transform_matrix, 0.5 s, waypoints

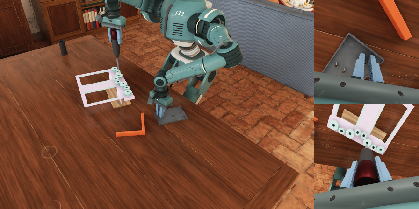R 433 -72 1047, 0 0 -100, 39 -92 0, 38. L 420 262 775, 0 0 -100, 5 -100 0, 11. Base. Camera 1015 897 1554, -52 -57 -64, -75 66 2
right matrix: 0.920 0.393 -0.005 0.433 0.393 -0.920 0.002 -0.072 -0.004 -0.004 -1.000 1.047; gripper: 0.038
left matrix: 0.999 0.054 0.001 0.420 0.054 -0.999 -0.004 0.262 0.001 0.004 -1.000 0.775; gripper: 0.011
base: 0.000 0.000 0.000

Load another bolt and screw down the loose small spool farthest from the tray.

right matrix: 0.920 0.392 -0.004 0.433 0.392 -0.920 0.002 -0.072 -0.003 -0.004 -1.000 1.049; gripper: 0.028
left matrix: 0.999 0.054 0.002 0.405 0.054 -0.999 -0.004 0.261 0.002 0.004 -1.000 0.796; gripper: 0.014
